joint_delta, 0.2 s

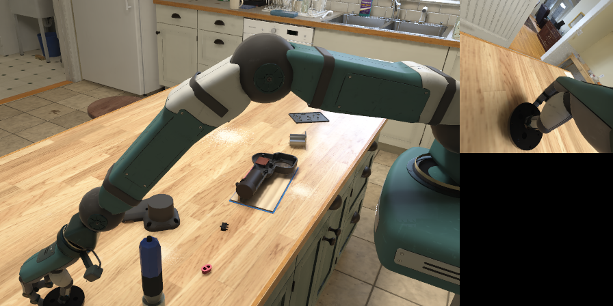R joints -31 71 69 1 -5, 662 369 38, 5 -4 -100, 82 57 2, 12, tips 15 28 124, 15 63 125, 7 45 63. Torso joints 698. Base. Camera 140 691 653, 39 -79 -47, -89 -46 4

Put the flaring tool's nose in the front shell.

R500486509505500488t502524491i504476491m500500501
